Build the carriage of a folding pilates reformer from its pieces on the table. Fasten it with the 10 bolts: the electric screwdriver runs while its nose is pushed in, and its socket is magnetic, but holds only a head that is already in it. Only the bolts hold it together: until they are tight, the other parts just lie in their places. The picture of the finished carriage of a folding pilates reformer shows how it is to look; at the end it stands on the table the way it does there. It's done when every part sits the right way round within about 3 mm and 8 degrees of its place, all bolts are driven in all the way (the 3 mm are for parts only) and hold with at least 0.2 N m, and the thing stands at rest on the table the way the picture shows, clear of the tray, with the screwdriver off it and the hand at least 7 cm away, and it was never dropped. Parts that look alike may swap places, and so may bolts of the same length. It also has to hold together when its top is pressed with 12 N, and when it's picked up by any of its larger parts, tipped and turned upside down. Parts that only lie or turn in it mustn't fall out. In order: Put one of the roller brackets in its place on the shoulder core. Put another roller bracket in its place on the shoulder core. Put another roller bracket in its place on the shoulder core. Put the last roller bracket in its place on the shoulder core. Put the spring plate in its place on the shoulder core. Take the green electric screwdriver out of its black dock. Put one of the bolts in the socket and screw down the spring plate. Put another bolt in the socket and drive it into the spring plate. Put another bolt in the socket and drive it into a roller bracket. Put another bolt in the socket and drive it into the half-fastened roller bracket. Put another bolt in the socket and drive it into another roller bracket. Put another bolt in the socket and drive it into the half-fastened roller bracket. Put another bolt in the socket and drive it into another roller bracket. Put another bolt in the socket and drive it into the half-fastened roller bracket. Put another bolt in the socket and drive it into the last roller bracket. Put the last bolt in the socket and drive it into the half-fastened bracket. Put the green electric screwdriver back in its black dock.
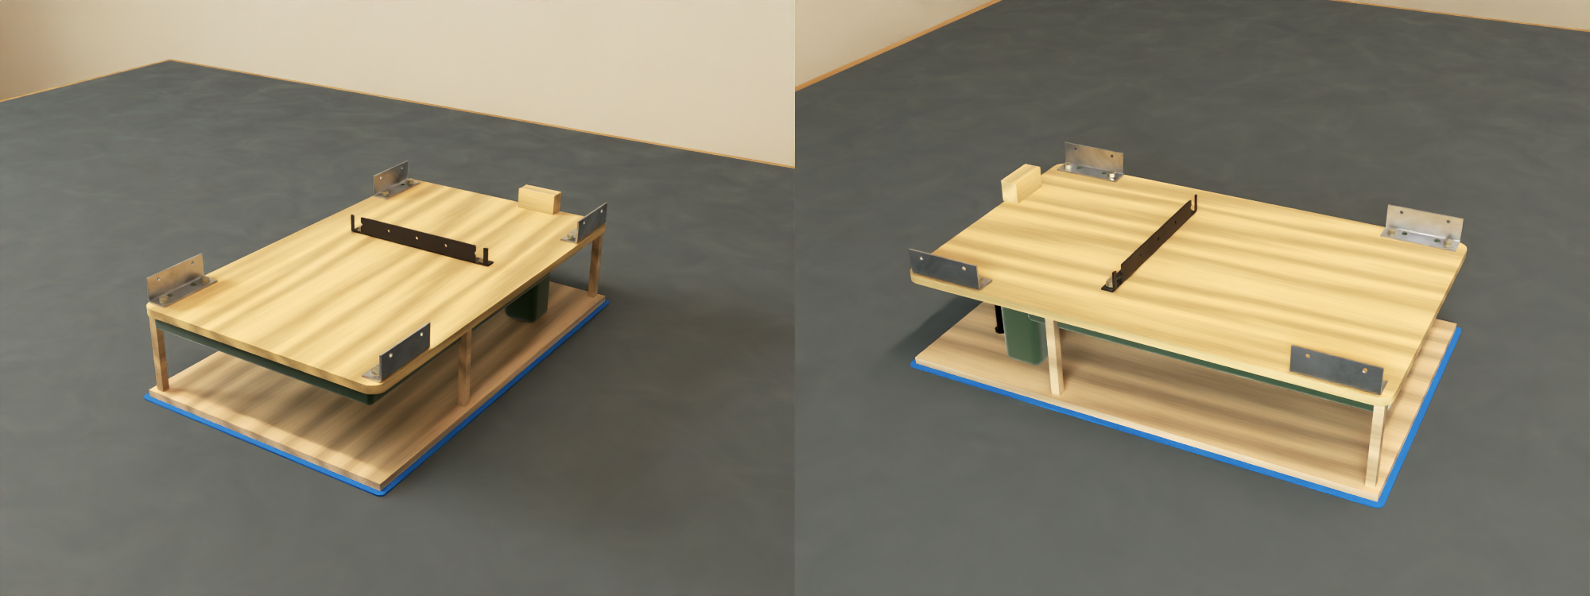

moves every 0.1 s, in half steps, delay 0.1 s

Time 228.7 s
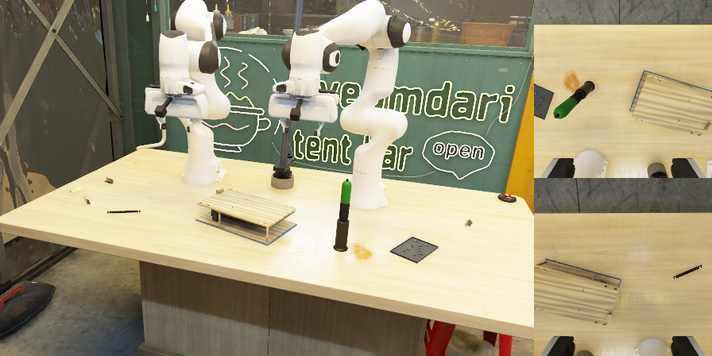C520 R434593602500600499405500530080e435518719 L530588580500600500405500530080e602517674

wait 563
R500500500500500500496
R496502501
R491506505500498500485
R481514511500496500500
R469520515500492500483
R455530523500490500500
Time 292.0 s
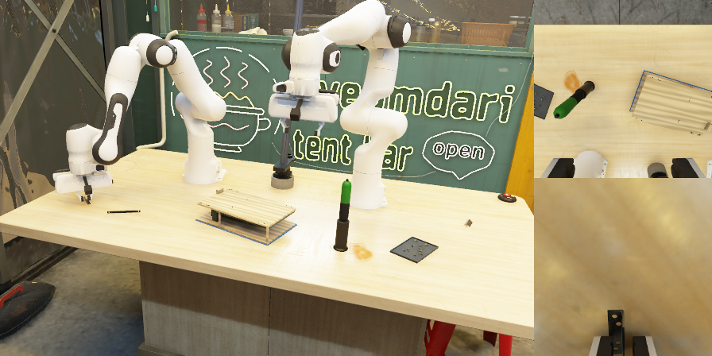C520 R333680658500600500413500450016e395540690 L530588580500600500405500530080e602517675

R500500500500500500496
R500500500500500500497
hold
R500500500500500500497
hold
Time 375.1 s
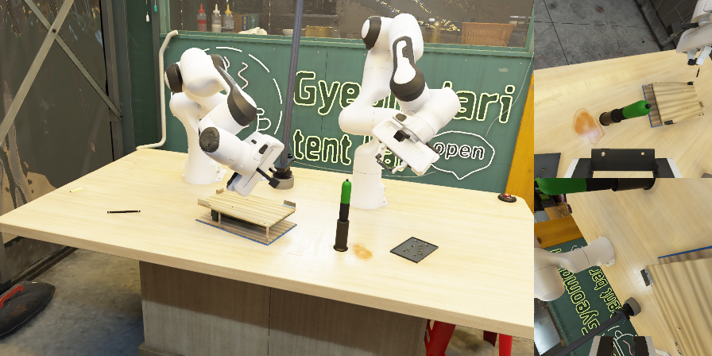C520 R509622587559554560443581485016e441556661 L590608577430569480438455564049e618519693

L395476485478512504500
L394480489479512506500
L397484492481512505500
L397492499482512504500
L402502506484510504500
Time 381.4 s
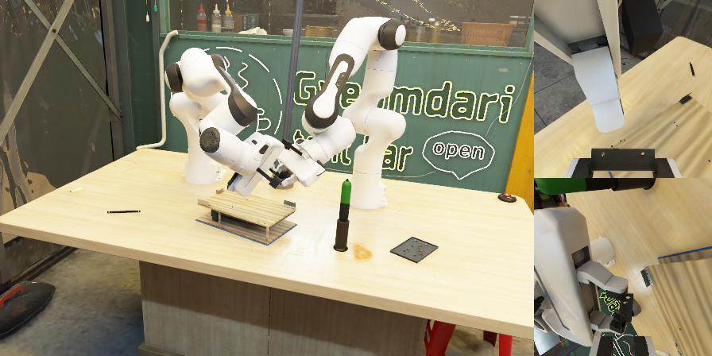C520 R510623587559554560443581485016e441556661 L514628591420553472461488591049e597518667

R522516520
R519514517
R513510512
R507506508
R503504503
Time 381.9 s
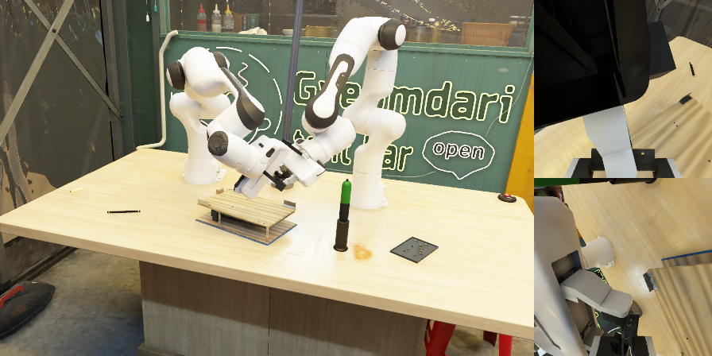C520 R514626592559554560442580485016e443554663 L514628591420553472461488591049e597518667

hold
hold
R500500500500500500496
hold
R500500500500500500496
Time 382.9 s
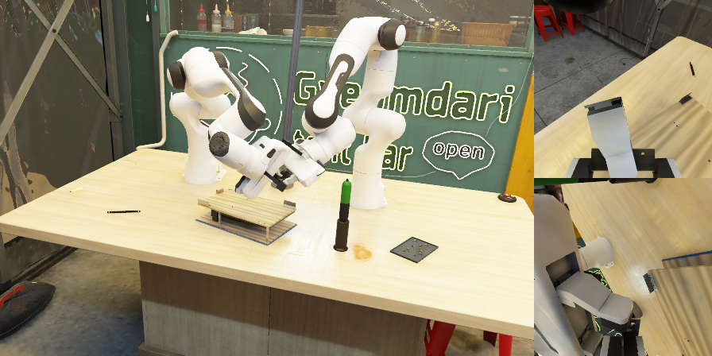C520 R515627592559554560442580485001e443554663 L514628591420553472460488591049e597518667

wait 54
L500500500500500500515
hold
hold
hold
L502500499
L507496502
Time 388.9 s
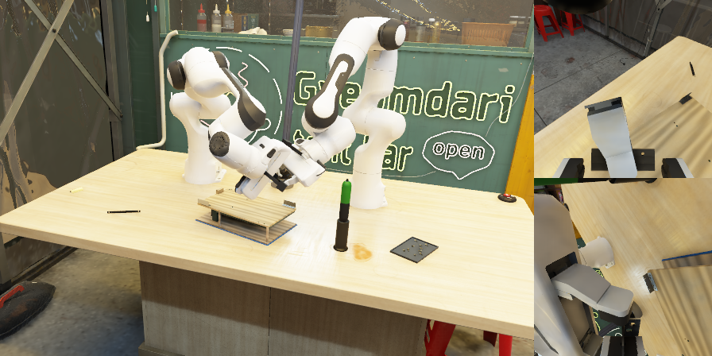C520 R515627592559554560442580485001e443554663 L514628591420553472461488591064e596518667

L512492504
L522484507
R499500503 L531478508
R496502506498498501500 L540468505501500497500
R490504514495498504500e507480514 L549460499
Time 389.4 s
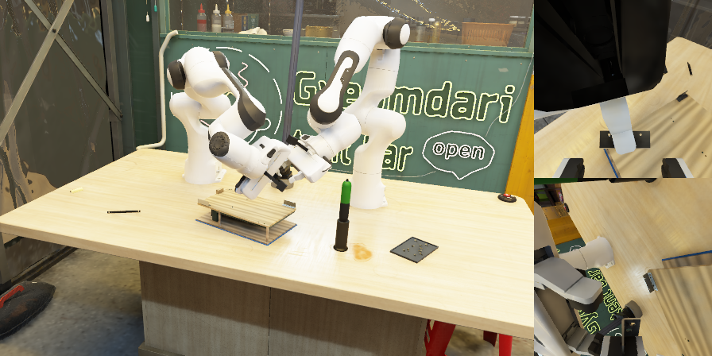C520 R515627593559554560442580485001e443554663 L520624593420553472460488591064e601517671

R484510525490496508500 L555452489502500495500
R478514538485492512500 L558448479503500490500
R468520552482490515500 L555444465503500486500
R463522562478488516500 L553442453505500483500
R457526569475486520500 L551446447506500481500
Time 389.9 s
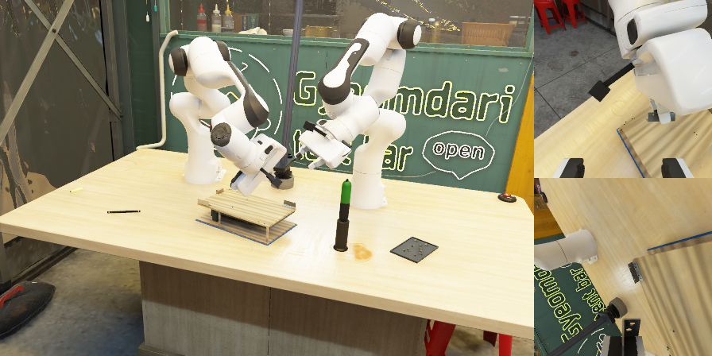C520 R510630600552564557438574474001e444544670 L533613589423559474460488591064e614517683

R457528575474484522500 L554452449506498476500
R456528578473482525500 L555460452508500474500
R457526575473480525500 L555472457507500472500
R452526575475480524500 L555484463507500472500
R452526575477480525500 L549492472508498474500
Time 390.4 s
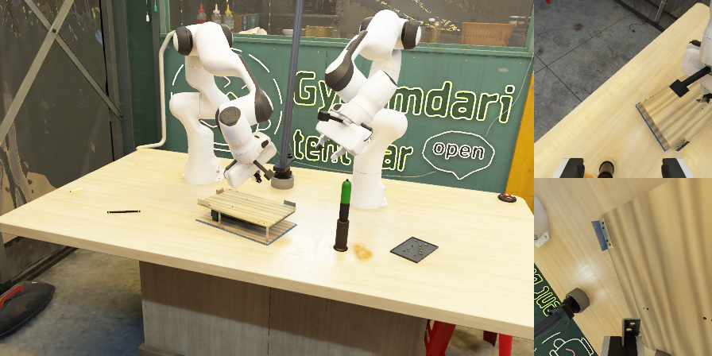C520 R497638622527586544431549447001e444529689 L549601575439577480458491590064e615518688

R451526575477482525500 L539498479506498476500
R452524575478480527500 L529500485506500481500
R453524576480480526500 L519500489504500488500
R454526578482480526500 L512502493502500493500
R456530573484480525500 L503502497501500496500
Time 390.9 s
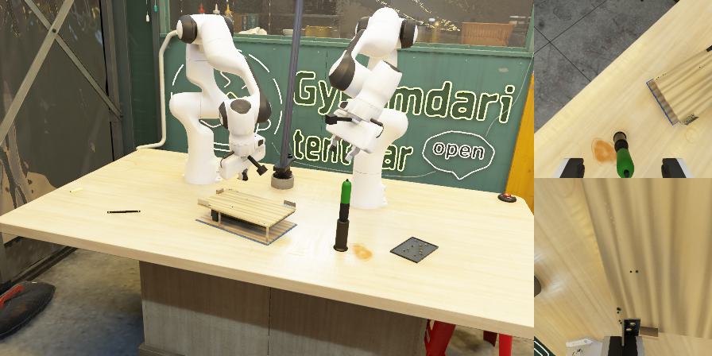C520 R484645642501596528435521428001e444521708 L557600571453587484456493590064e612518687

R463532562485482524500
R468530548488486519500 L500500500
R475528537492490513500
R483526523495494510500
R492524513498496505500
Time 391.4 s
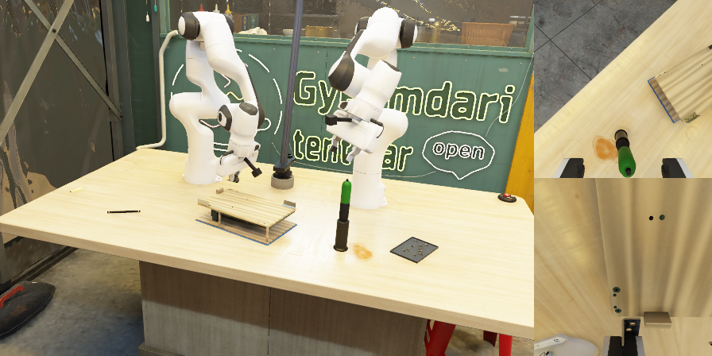C520 R475653655481597516443502418001e444518718 L558600570455588485456493590064e611517686

R498518505499498503500
R499514503
hold
hold
hold
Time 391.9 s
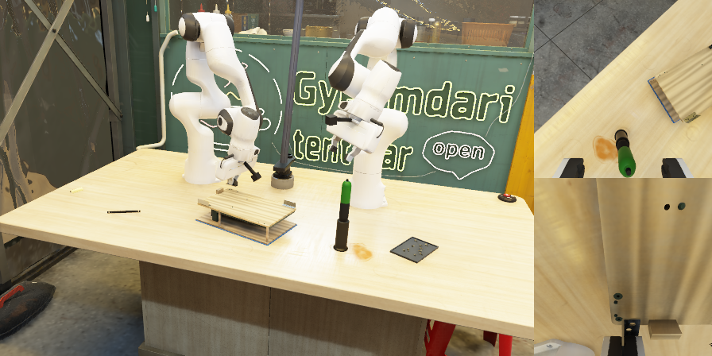C520 R474657656479597514444500417001e445519715 L558600570454588484456493590064e611517686

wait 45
R503504501
R503508503
R505516509
R507522512
R506524511
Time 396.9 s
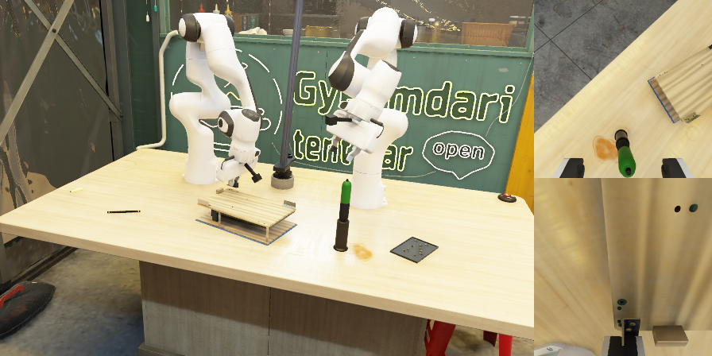C520 R475659657479597514444500417001e445519713 L558600570455588484456493590064e611517686

R505520507498500501500
R501514504
R498510501
R498508501
R500504500500500500497
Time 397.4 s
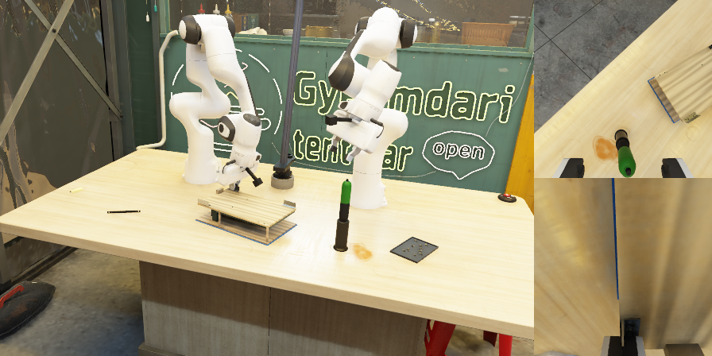C520 R476663659478597514444499417001e446521709 L558600570455588484456493590064e611517686

hold
R500504500
R500504500500500500506
R500502500500500500490
hold
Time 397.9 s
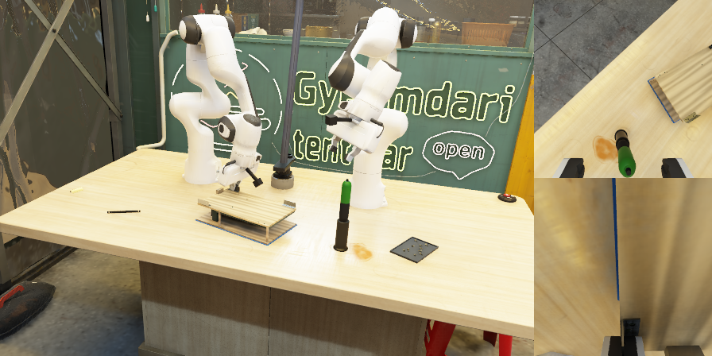C520 R476664659478597513444499417001e446521708 L558600570454588484456493590064e611517686

hold
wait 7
R500502500500500500516
hold
hold
R498502501
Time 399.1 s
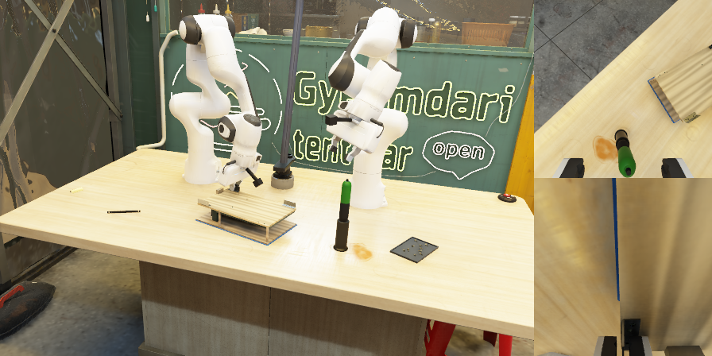C520 R476664659478597513444499417016e446521708 L558600570454588484456493590064e611517686

hold
hold
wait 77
R500500500
R502496499
R503488497500500500505
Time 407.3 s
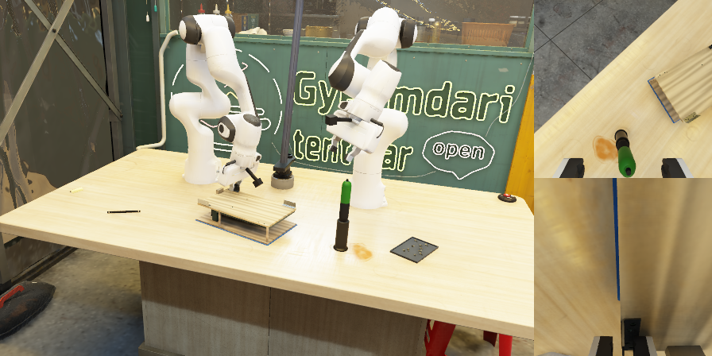C520 R476664659478597513444499417017e446521708 L558600570454588484456493590064e611517686

R499480492
R489476487500500500509
R473474478
R459476470502500499511
R441484462
